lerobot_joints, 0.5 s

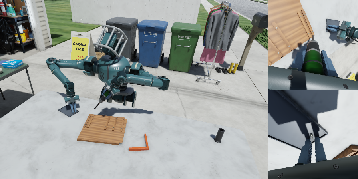R joints 107 72 -127 136 -115 49 -151, 368 -218 23, 32 27 -91, -65 76 -1, 10. L joints 104 51 -83 116 -61 70 -142, 386 78 242, 0 -57 -82, -47 -73 50, 35. Torso joints 277. Base. Camera 1360 533 930, -83 -21 -51, -27 96 4
{"right_j1.pos": 106.6, "right_j2.pos": 72.1, "right_j3.pos": -127.4, "right_j4.pos": 135.6, "right_j5.pos": -115.1, "right_j6.pos": 49.0, "right_j7.pos": -150.6, "right_grip.pos": 9, "left_j1.pos": 104.0, "left_j2.pos": 51.0, "left_j3.pos": -82.8, "left_j4.pos": 116.0, "left_j5.pos": -60.5, "left_j6.pos": 70.0, "left_j7.pos": -141.7, "left_grip.pos": 32, "t1.pos": 276.9, "forward.pos": 0.0, "left.pos": 0.0, "turn_left.pos": 0.0}

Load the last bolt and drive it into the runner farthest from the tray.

{"right_j1.pos": 105.6, "right_j2.pos": 72.0, "right_j3.pos": -127.6, "right_j4.pos": 135.2, "right_j5.pos": -116.1, "right_j6.pos": 48.4, "right_j7.pos": -150.3, "right_grip.pos": 9, "left_j1.pos": 104.0, "left_j2.pos": 51.1, "left_j3.pos": -82.7, "left_j4.pos": 116.0, "left_j5.pos": -60.4, "left_j6.pos": 70.0, "left_j7.pos": -141.7, "left_grip.pos": 0, "t1.pos": 277.0, "forward.pos": -0.1, "left.pos": 0.0, "turn_left.pos": 0.0}
